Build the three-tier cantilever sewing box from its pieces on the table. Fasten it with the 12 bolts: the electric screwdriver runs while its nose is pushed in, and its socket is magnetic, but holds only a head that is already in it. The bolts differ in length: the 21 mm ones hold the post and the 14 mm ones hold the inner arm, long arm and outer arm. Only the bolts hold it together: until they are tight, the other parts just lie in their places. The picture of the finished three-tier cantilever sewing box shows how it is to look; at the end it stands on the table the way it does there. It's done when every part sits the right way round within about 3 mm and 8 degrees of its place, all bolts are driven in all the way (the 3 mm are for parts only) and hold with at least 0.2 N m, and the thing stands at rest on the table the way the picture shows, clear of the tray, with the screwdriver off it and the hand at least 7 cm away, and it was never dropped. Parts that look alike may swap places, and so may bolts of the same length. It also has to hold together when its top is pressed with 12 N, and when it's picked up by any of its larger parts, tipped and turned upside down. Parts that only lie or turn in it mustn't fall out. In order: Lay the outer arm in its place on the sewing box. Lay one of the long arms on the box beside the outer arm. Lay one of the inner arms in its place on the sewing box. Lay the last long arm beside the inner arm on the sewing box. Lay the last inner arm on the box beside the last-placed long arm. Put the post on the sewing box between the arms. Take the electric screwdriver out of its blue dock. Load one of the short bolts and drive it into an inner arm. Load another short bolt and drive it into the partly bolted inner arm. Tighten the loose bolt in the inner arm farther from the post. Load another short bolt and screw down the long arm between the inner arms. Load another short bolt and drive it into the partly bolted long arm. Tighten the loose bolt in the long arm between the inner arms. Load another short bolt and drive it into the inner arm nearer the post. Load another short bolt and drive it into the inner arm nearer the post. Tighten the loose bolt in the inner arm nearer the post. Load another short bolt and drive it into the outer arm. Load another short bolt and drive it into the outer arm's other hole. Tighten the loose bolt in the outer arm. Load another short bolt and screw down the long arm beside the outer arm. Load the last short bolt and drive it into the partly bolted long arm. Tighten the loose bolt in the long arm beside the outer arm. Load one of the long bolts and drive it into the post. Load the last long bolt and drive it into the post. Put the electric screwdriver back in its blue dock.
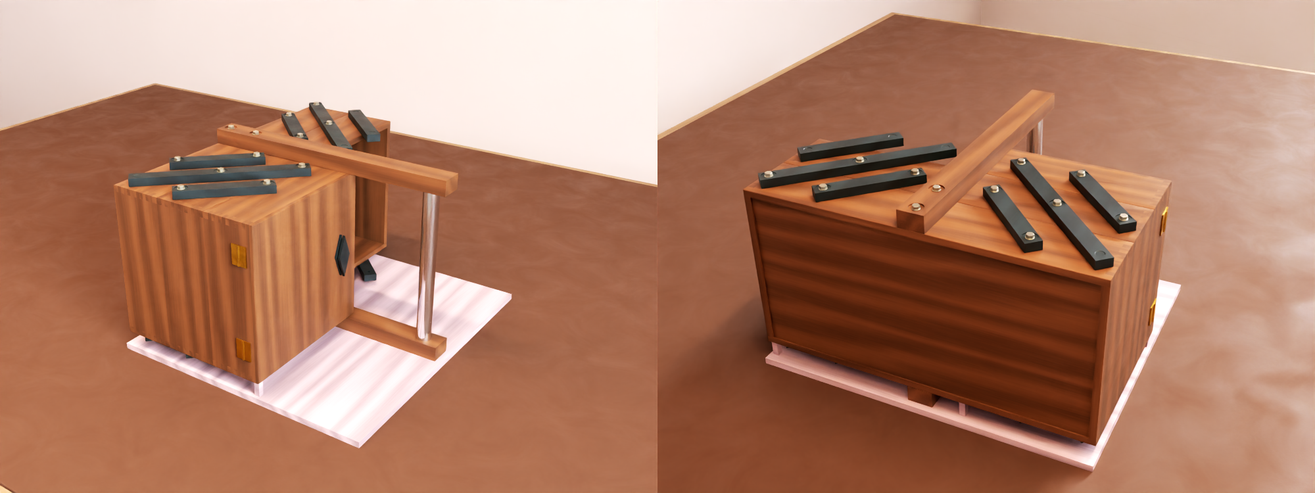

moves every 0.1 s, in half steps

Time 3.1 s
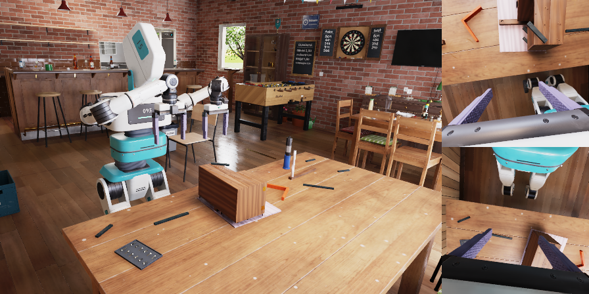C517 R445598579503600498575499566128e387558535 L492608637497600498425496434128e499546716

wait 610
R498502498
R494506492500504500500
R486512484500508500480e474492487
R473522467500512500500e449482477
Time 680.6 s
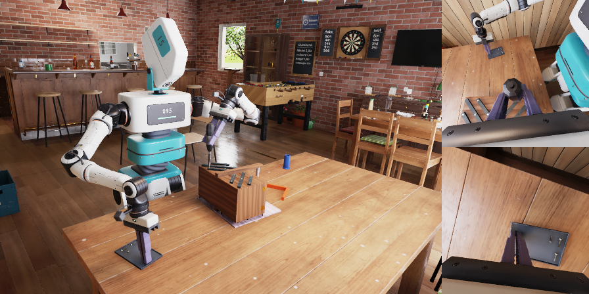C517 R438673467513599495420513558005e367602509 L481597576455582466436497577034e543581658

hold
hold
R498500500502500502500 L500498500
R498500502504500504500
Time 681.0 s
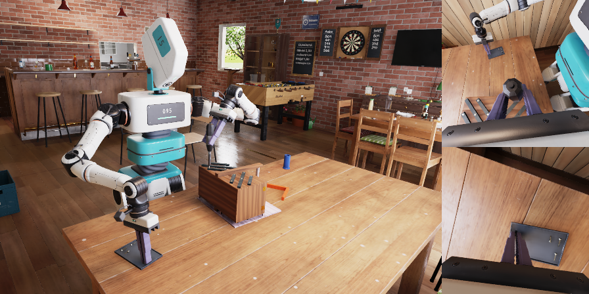C517 R438673467512599496419512558005e368601509 L481597576455582466436497577034e543581658

R500502502506500508500
R500502500508500512500
R500502500510500514500
R500504500508500510500
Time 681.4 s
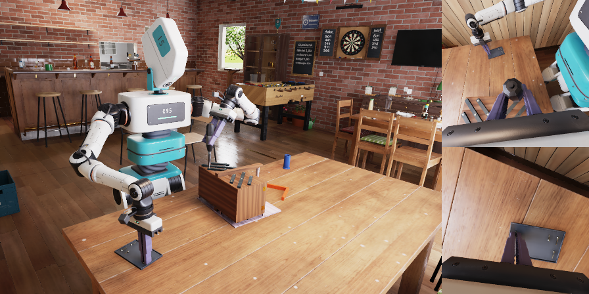C517 R438673467503600503419501558005e375601509 L481597576455583466436497577034e543581658

R500504500504500506495
hold
R500504500
hold
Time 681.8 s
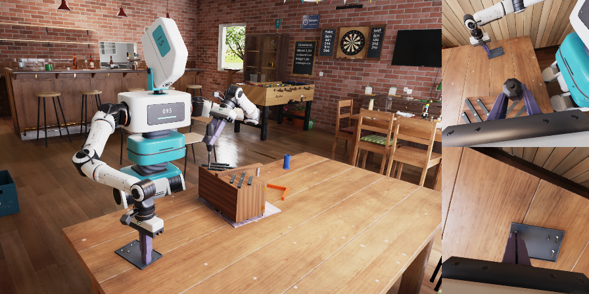C517 R438673467501600504419499559002e378600508 L481597576455582466436497577034e543581658

hold
hold
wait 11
Le502494506
hold
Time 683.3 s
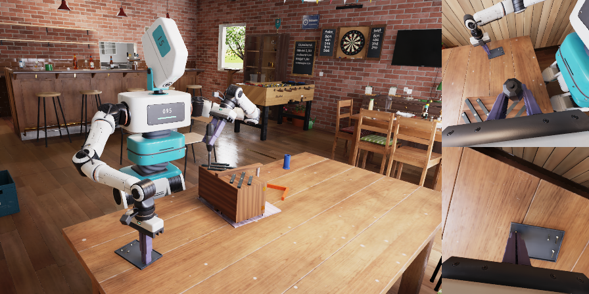C517 R438673467501600503419499559002e378600508 L481597576455582466436497577034e543580658

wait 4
R500502500
R500494500 L500500500
R500480502 L500502500
R502460502500498498500 L500504500
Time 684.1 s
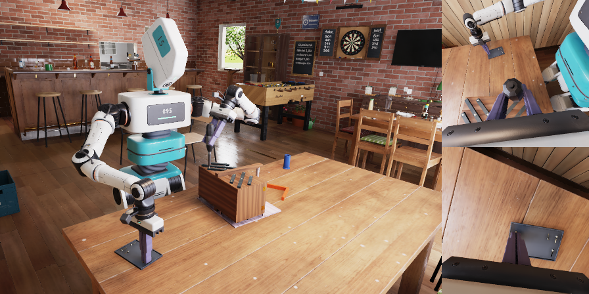C517 R438672467501600503419499558002e378600508 L481597576455582466436497577034e543580658

R504452506500492494500 L500506500
R510458516502482490500 L500508500
R515466524502474484500 L500508500
R517474526502472482500 L500508500
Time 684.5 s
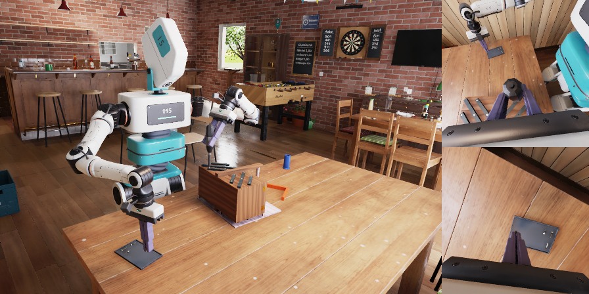C517 R440662470509600505412505548002e373597507 L481598576455582466436497577034e543581659

R517480528502470482500 L500508500
R519482531502470482500
R519482529501470480500
R517482528501470480500
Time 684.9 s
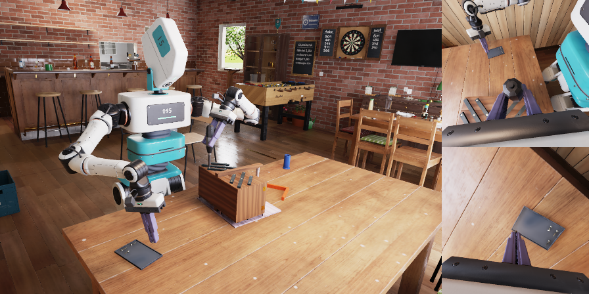C517 R444658476521597509405518527002e366598508 L481599576455582466436497577034e543581659

R517480528499470480500
R517482530497470480500
R519480531497470480500
R519480529497470480500 L500506500
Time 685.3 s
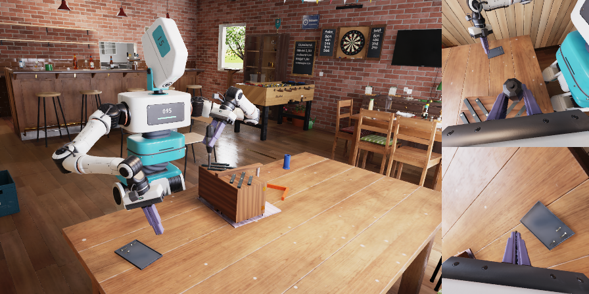C517 R448654482533594512405532505002e360598509 L481599576455582466436497577034e543581659

R519480529495472480500 L500508500
R517480528493472480500
R517480528493472478500
R517480528493474478500
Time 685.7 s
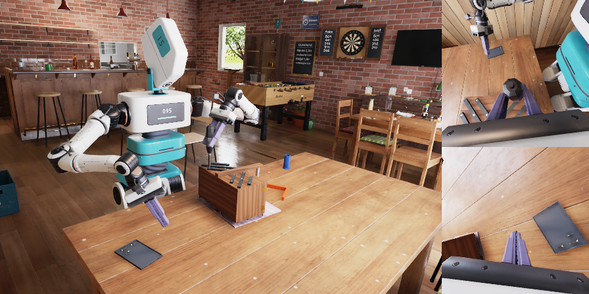C517 R452650488544588516413546483002e355599511 L481599576455582466436497577034e543581659

R519480529491474478500
R517480528489474478500
R517480528489474478500
R517478528489476478500 L500508500
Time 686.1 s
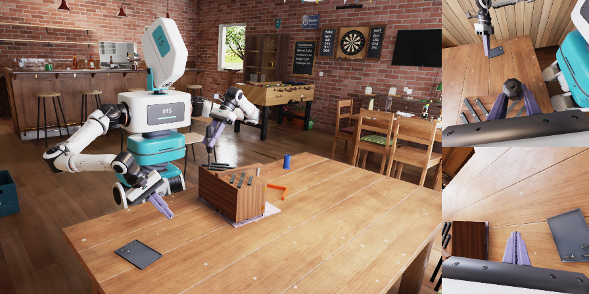C517 R456646494555582518427557462002e350599512 L481599576455582466436497577034e543581659

R517480528487476478500
R517480528487476478500
R517478528487476478500
R517478528485478478500
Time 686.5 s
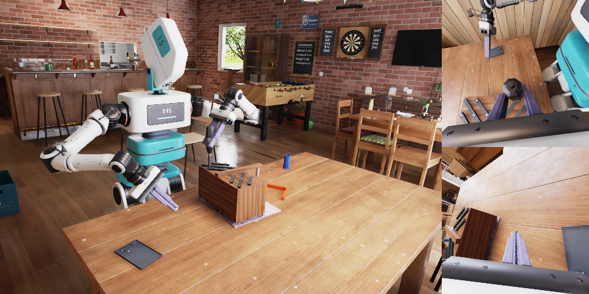C517 R460641500564574521446563444002e346600514 L481599576455582466436497577034e543581659

R517478528485480476500
R515480528485480476500
R515480526483480476500 L500508498
R517480526481482477500
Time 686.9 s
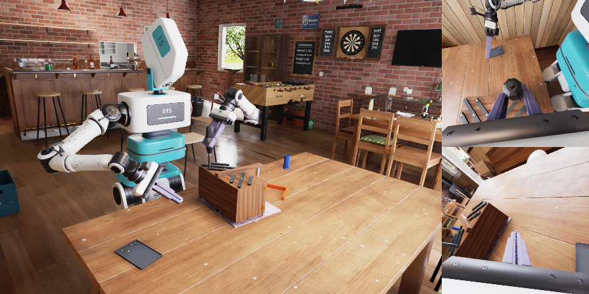C517 R464636506573564523467563429002e342602517 L481599576455582466436497577034e543581659

R517478526483482478500
R515478528483482476500
R515478528481484475500
R515478526481486475500 L500508500
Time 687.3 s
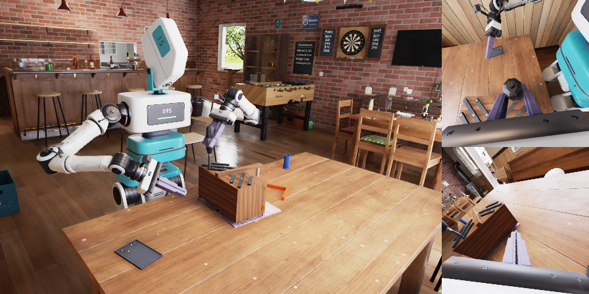C517 R468631512581554524488556418002e340604519 L481599576455583466436497577034e543581659

R515478526481486475500
R515480526481486475500
R515478526479488477500
R515478526479490477500
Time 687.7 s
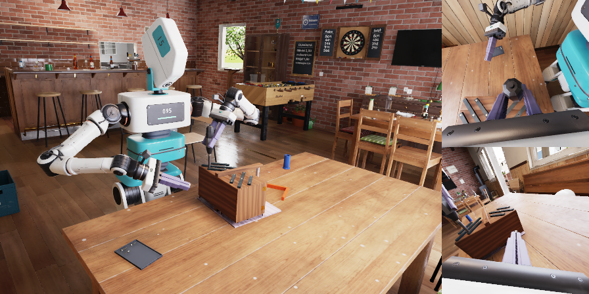C517 R472626517587542525506543410002e339607521 L481600576455582466436497577034e543581659

R515480526479490475500
R513480526481490475500
R513480524481492477500 L500508500
R513480524479494477500
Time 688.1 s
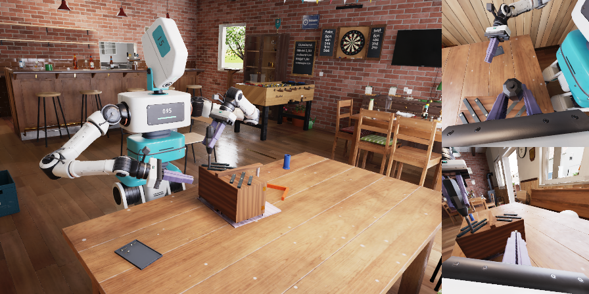C517 R475621523592530526518526405002e339612525 L481600576455582466436497577034e543581659

R513480524479494477500
R513480524479494477500
R511482522481494479500
R510484518484496484500 L500508500
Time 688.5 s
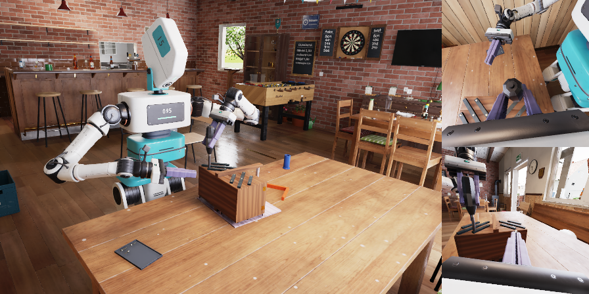C517 R478616528595519526525507403002e340618529 L481600576455582466436497577034e543581659

R506490512490498488500
R504496506
hold
R500500500 L500508498
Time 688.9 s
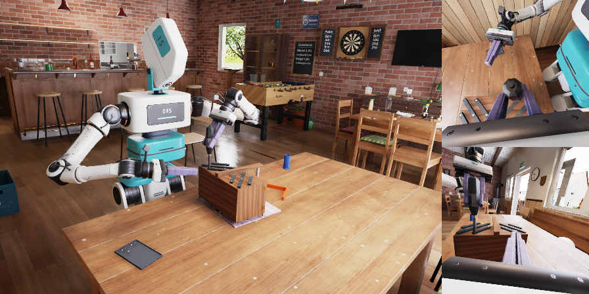C517 R478614530596515526526501403002e341620531 L481600576455582466436497577034e543581659

hold
R500500498498500500500 L500508500
hold
hold
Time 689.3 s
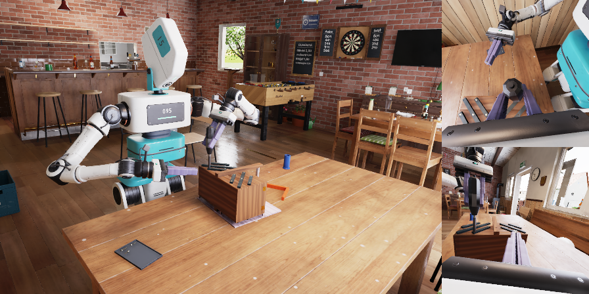C517 R478614530596515526526500403002e341620531 L481600576455582465435497576034e543581660

hold
hold
hold
hold
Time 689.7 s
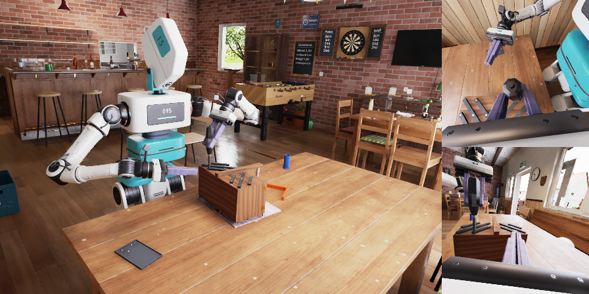C517 R478614530596515526526500403002e341620531 L481600576455582466436497577034e543581660

L500510500
hold
hold
hold
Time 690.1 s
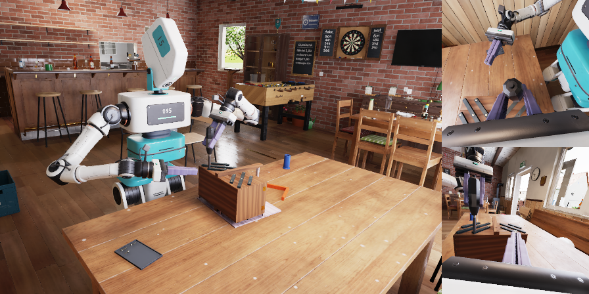C517 R478614530596515526526500403002e341620531 L481600576455582466436497577034e543581660

hold
hold
hold
hold
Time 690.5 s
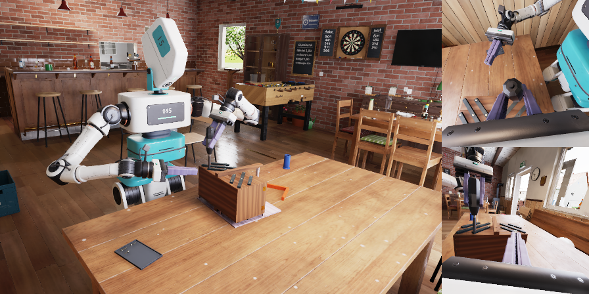C517 R478614530596515526526500403002e341620531 L481600576455582466436497577034e543581660

hold
hold
hold
L500506498
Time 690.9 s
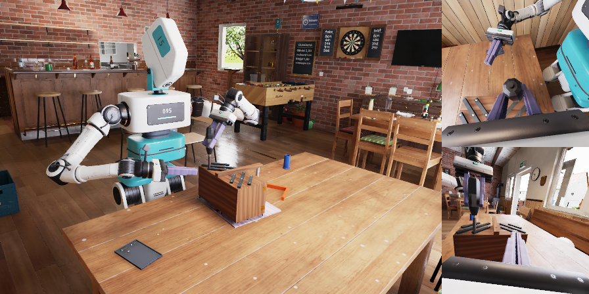C517 R478614530596515526526500403002e341620531 L481600576455582466436497577034e543581660

L500504498
L500496500
L500486500
L508480498500498500500
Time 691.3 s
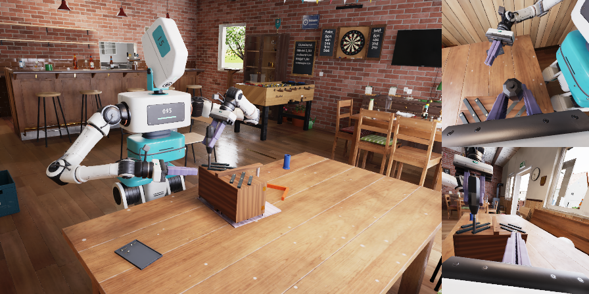C517 R478615530596515526526500403002e341620531 L481599576455583466436497577034e543581659

L516470496498494500500
L532474495498488500500
L550482493500480500500
L560490490500476500500
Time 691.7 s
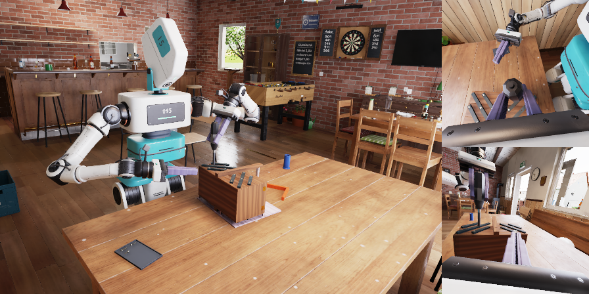C517 R478614530596515526526500403002e341620531 L488594574458582462430497571034e543578661

L562494486500476500500
L552498487500480500500
L538498493500484500500
L524498497
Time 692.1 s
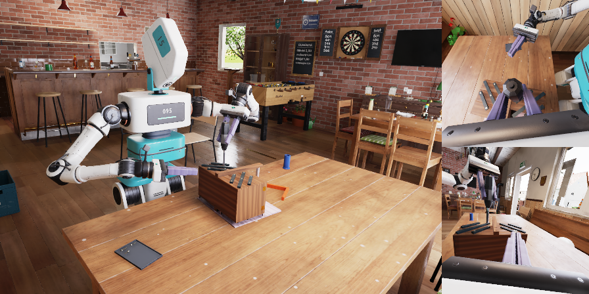C517 R478614530596515526526500403002e341620531 L499594571464582456420497559034e543578665

hold
L500498500500498500500
hold
L500498502
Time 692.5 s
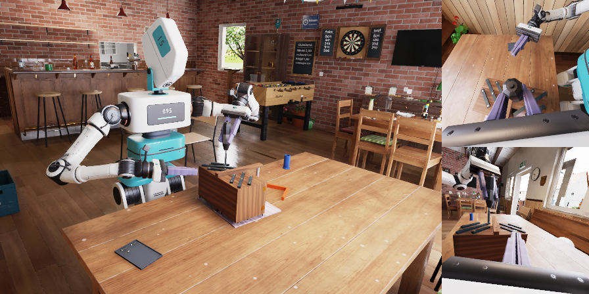C517 R478614530596515526526500403002e341620531 L500594571465582455418497558034e543578665

hold
hold
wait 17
L500500500
L500502500
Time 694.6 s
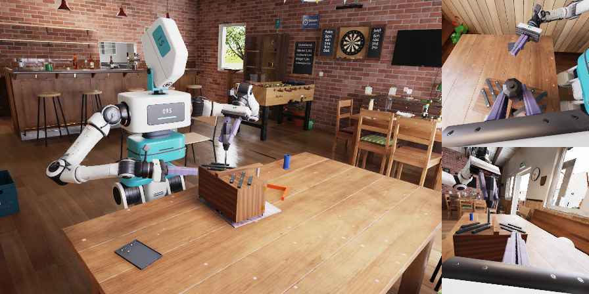C517 R478614530596515526526500403002e341620531 L500594571465582455418497558034e543578665

L500508502
L500512502
L500512502
L500512500
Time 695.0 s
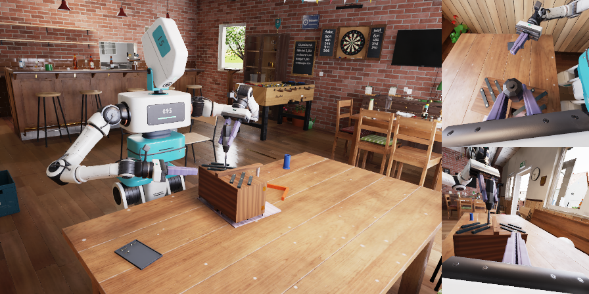C517 R478614530596515526526500403002e341620531 L500597571465582455418497558034e543579667

L500508500
L500504502
L500502502
L500502500
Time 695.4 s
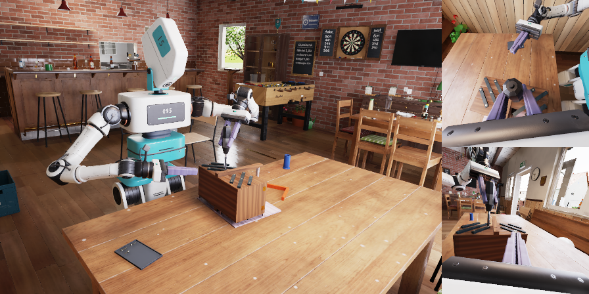C517 R478614530596515526526500403002e341620531 L500598571465582455418497558034e542580667

L500504500
L500504500
L500506500
L500508500
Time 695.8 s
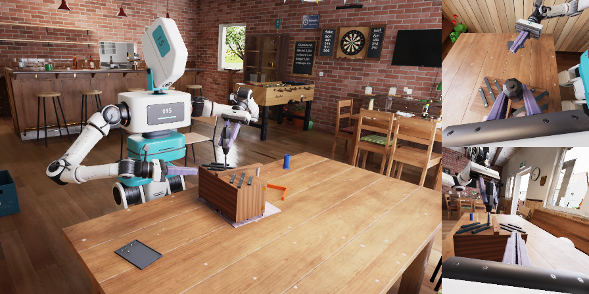C517 R478614530596515526526500403002e341620531 L500599571465582455418497558034e542580668

L500508500
L500508500
hold
hold
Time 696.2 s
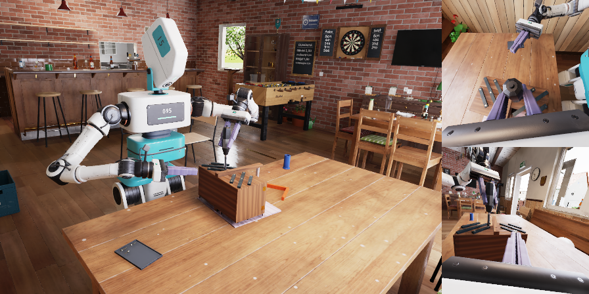C517 R478614530596515526526500403002e341620531 L500599571465582455418497558034e542580668

hold
L500508500
hold
hold
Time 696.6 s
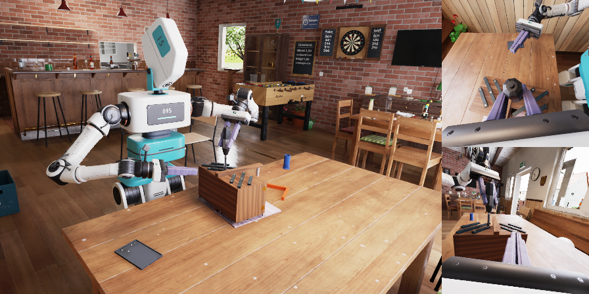C517 R478614530596515526526500403002e341620531 L500599571465582455418497558034e542580668

hold
hold
hold
L500508500
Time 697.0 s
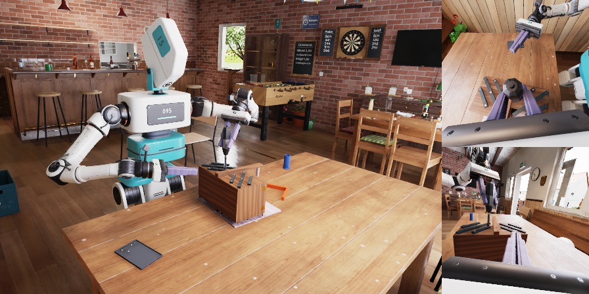C517 R478614530596515526526500403002e341620531 L500599571465582455418497558034e542580668

hold
hold
hold
hold
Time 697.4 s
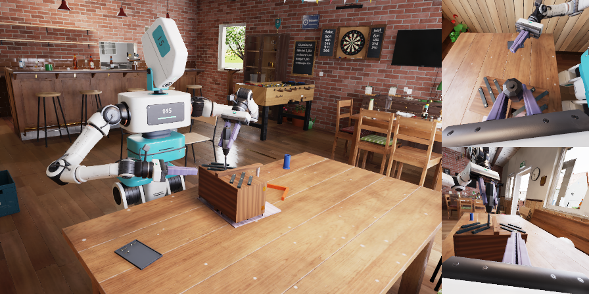C517 R478614530596515526526500403002e341620531 L500600571465582455418497558034e542580668

L500508500
hold
hold
hold
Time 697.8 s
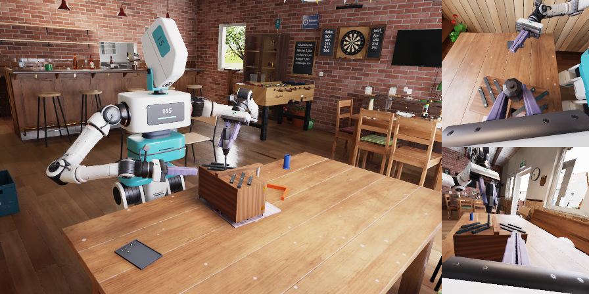C517 R478614530596515526526500403002e341620531 L500600571465582455418497558034e542580668

L500508500
hold
hold
hold
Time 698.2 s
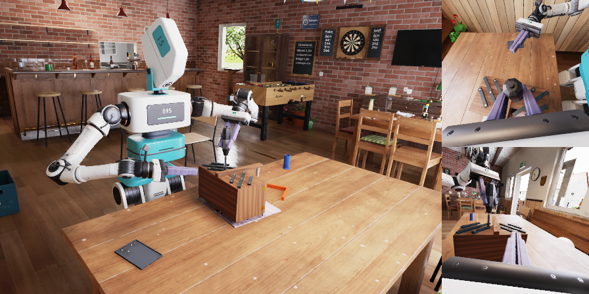C517 R478614530596515526526500403002e341620531 L500600571465582455418497558034e542580668

L500508500
hold
L500508500500502500500
hold
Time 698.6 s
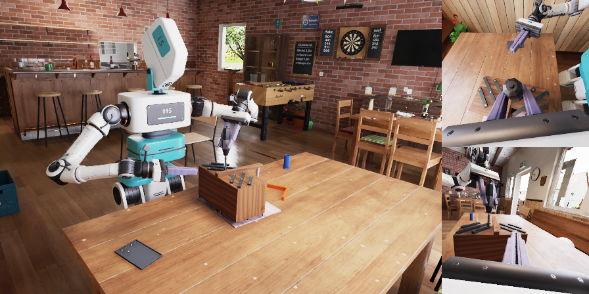C517 R478614530596515526526500403002e341620531 L500600571465582455419497558034e542580668

hold
hold
hold
L500510500
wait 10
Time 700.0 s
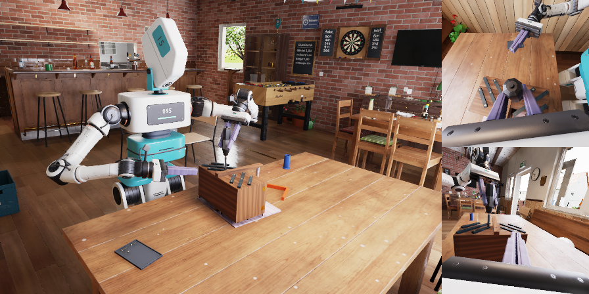C517 R478614530596515526526500403002e341620531 L500600571465582455419497558034e542580668

Le498524488
hold
hold
hold
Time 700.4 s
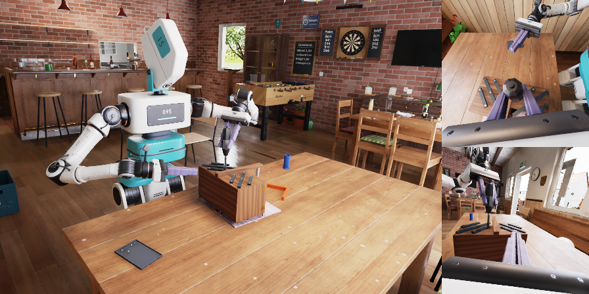C517 R478614530596515526526500403002e341621530 L500600571465582455419497558034e542583667

hold
hold
hold
hold
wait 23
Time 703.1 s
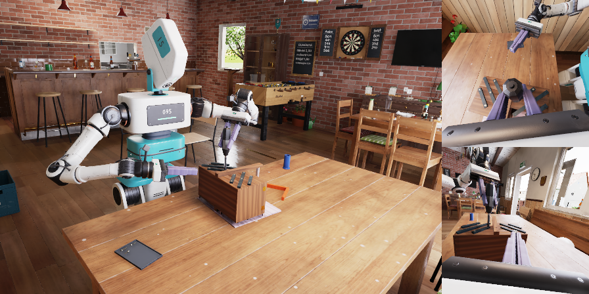C517 R478614530596515526526500403002e341621530 L500600571465582455419497558034e542583667

R508502502 L500506498
R518502504 L500502498
R534502507 L500496498
R548506511 L500488500
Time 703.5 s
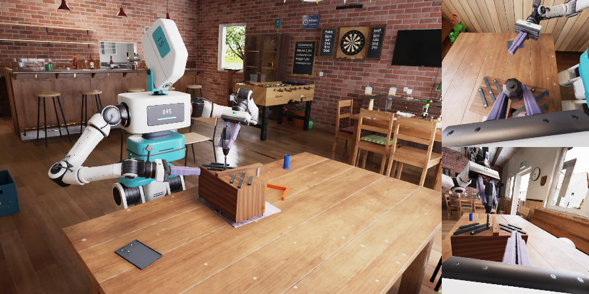C517 R482615531595515526526500403002e344622529 L500599571465582455419497558034e542583666

R560506518 L500474500
R565506520 L500454500
R561506520500500500500 L500442500
R556508515 L500440498
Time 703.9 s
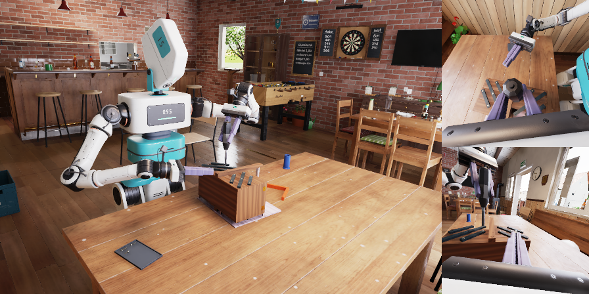C517 R496616535595515526526500404002e357626527 L500591571465582455419497558034e543580663

R546506511 L496442488
R534504511 L497446476
R522504507 L495460456
R514502502 L492476438
